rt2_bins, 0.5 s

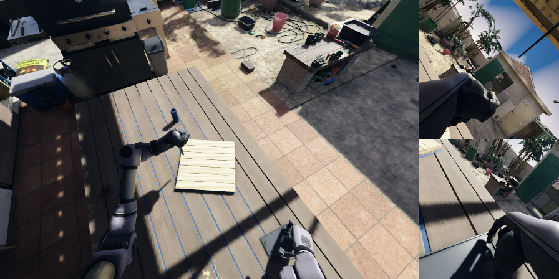R 193 -355 773, 0 1 -100, 86 -51 0, 6, tips 16 32 108, 22 61 109, 5 44 74, -11 40 66, -27 38 60. L 515 75 1064, -35 -93 11, -94 34 -7, 0, tips 35 -63 103, 21 -37 69, 5 -36 68, -11 -32 63, -26 -33 57. Base. Head 0 60. Camera 226 0 1581, 50 0 -87, 0 -100 0

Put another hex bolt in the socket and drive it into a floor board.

0 128 127 128 127 128 163 239 128 128 128 128 128 128 128 128 128 128 128 128 128 128 128 128 128 128 128 128 128 255 128 128 128 128 128 128 128 128 128 128 128 128 128 128 128 128 128 128 128 128
